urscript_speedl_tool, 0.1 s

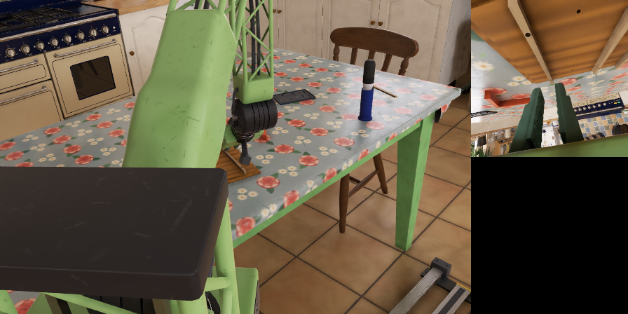R -60 582 1072, -31 70 64, -90 0 -43, 18. Base. Camera 633, -4 50 87, 100 7 0

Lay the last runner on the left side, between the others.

speedl(in_tool([0.000, 0.000, 0.000, 0.00, 0.00, 0.00]), a=5)
rq_move(211)
set_base([0.012, -0.012, -0.02])
